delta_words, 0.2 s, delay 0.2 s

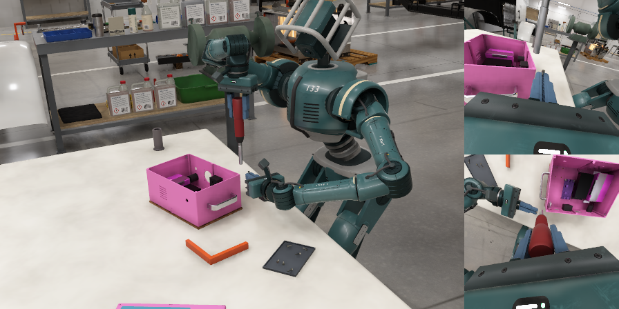R -4 496 1550, 0 100 0, -87 0 48, 35. L 23 701 1536, -44 9 89, 90 0 44, 2. Base. Camera 833, -2 38 93, 100 5 0

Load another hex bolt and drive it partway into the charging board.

R right 27 down 12 near 3 tipaway 0 close 34 L right 0 tipaway 0 close 2 B500500500
